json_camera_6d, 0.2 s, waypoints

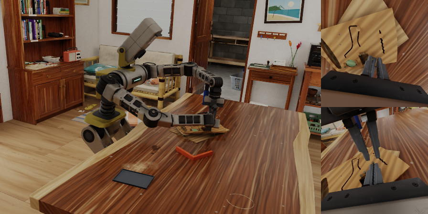R 290 101 1701, 22 16 96, 96 15 -25, 2. L 301 62 1709, -8 97 25, 97 13 -21, 14. Base. Camera 669, 6 -95 -31
{"right": {"position": [0.290, 0.101, 1.701], "rotation": [0.180, -0.976, 0.124, 0.958, 0.146, -0.247], "gripper": 0.002}, "left": {"position": [0.301, 0.062, 1.709], "rotation": [0.238, -0.221, 0.946, 0.968, 0.130, -0.213], "gripper": 0.014}, "base": [0.000, 0.000, 0.000]}

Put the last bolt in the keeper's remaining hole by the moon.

{"right": {"position": [0.293, 0.100, 1.705], "rotation": [0.153, -0.982, 0.107, 0.970, 0.129, -0.206], "gripper": 0.000}, "left": {"position": [0.301, 0.062, 1.709], "rotation": [0.238, -0.221, 0.946, 0.968, 0.130, -0.213], "gripper": 0.014}, "base": [0.000, 0.000, 0.000]}
